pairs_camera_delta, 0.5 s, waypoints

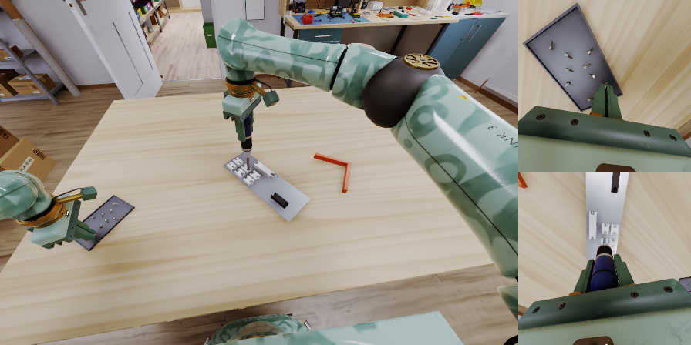R -38 -113 523, 0 62 78, -45 70 -56, 33. L -463 169 502, 0 63 78, 38 72 -58, 2. Base. Camera 520, 0 -63 -78

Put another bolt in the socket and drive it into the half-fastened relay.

R: position x=+0 y=+2 z=+4 rotation rx=+0.0 ry=-0.1 rz=+0.1 grip=-10 | L: position x=+39 y=-37 z=-4 rotation rx=+2.0 ry=+22.1 rz=+29.8 grip=-2 | base forward=+0 left=+0 turn_left=+0.0
